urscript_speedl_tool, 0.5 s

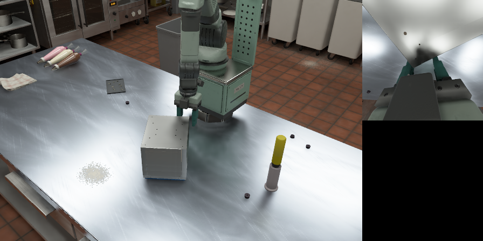R 25 774 1127, -2 100 -4, -92 0 40, 51. Camera 892, 0 57 82, 100 0 0

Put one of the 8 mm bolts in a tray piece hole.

speedl(in_tool([0.025, -0.003, -0.154, 0.01, 0.12, 0.00]), a=5)
rq_move(76)
